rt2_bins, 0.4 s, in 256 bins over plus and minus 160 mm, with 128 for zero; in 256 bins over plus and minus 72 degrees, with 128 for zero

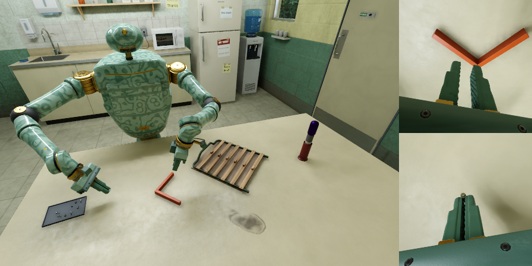R 565 -169 56, 10 57 -82, 94 -33 -12, 2. L 576 132 123, -8 -34 -94, 97 -23 0, 15. Base. Camera 1193 99 692, -81 19 -55, 25 97 -3

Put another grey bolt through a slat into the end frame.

0 131 206 138 164 110 133 244 127 59 137 131 127 133 220 128 128 128
